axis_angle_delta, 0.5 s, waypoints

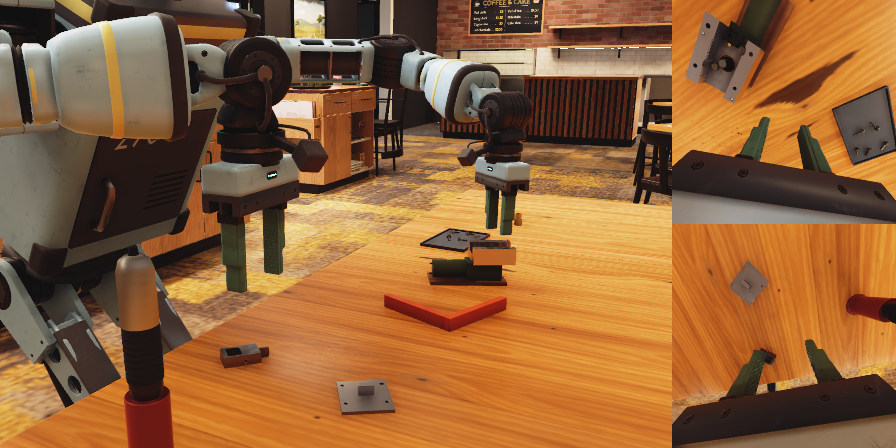R 487 -273 151, 0 0 -100, 0 -100 0, 58. L 585 358 74, 0 0 -100, -71 70 0, 40. Base. Camera 889 -832 369, -46 85 -24, 88 48 -1

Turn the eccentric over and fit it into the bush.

right position: 0.0 0.1 0.0; rotation: -0.99 -0.01 0.10 0.1
left position: 0.0 0.1 -0.1; rotation: -0.98 0.15 0.14 0.1
base: -0.3 4.2 -0.1
